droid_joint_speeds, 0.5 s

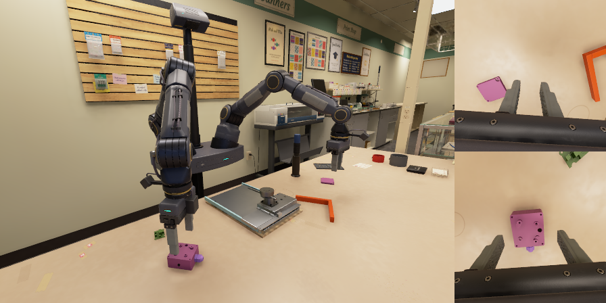R joints -4 59 -42 74 21 50 108, 554 -367 829, -1 -1 -100, -65 76 0, 82. L joints -4 60 -32 58 8 62 166, 617 320 874, -1 0 -100, 4 -100 0, 30. Torso joints 530. Base. Camera 995 -544 1163, -78 58 -24, 61 79 -4

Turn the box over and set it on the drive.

[0.06, 0.08, 0.03, -0.05, 0.02, -0.05, -0.01, 0.26, 0.00, 0.00, 0.00, 0.00, 0.00, 0.00, 0.00, 0.73, 0.000, 0.000, 0.000, 0.000]
